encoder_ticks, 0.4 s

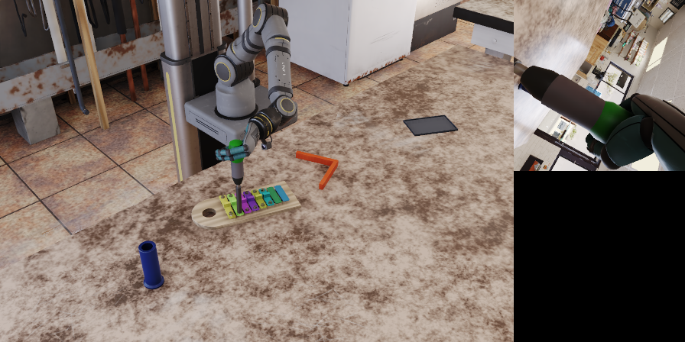R joints -9 36 -40 96 -90 47 55, 464 -378 208, -47 -86 -22, 85 -50 16, 0, tips 12 36 101, 17 40 103, 4 36 101. Torso joints 424. Base. Camera 1393 -1051 967, -62 53 -58, 66 75 -3
1950,2457,1592,3137,1025,2588,2676,0,12,36,101,17,40,103,4,36,101,424,0,0,2048

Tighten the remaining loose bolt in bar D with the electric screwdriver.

1951,2469,1593,3139,1020,2589,2690,0,19,55,93,15,18,88,4,35,99,424,0,0,2048
